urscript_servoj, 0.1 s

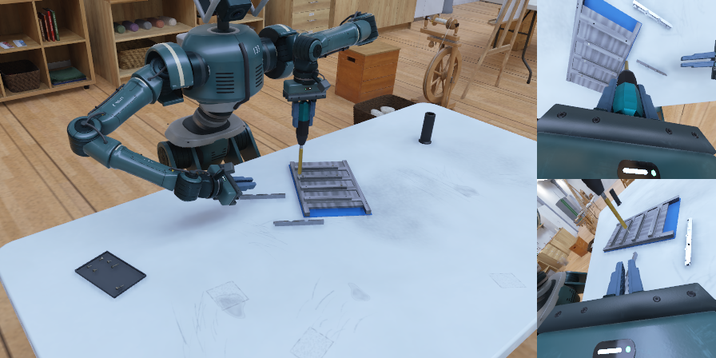R joints 48 68 -71 105 -30 53 -74, 387 -157 858, -4 95 -30, 93 -8 -36, 8. L joints 114 19 -95 100 -67 89 -121, 399 19 1005, 1 -1 -100, -35 -94 0, 33. Torso joints 316. Base. Camera 1356 -874 1575, -67 54 -50, 62 79 3
servoj([0.8462, 1.1946, -1.2454, 1.8276, -0.5261, 0.9294, -1.2988]) # right
rq_move(237) # right
servoj([1.9895, 0.3357, -1.6636, 1.7463, -1.1735, 1.5455, -2.1094]) # left
rq_move(177) # left
set_torso([0.316])
set_base([0.000, 0.000, 0.0000])

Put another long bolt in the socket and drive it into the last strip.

servoj([0.9032, 1.2471, -1.2751, 1.8264, -0.5695, 0.9714, -1.1122]) # right
rq_move(235) # right
servoj([1.9719, 0.4022, -1.6861, 1.7961, -1.2003, 1.5327, -2.1321]) # left
rq_move(254) # left
set_base([0.000, 0.000, -0.0001])
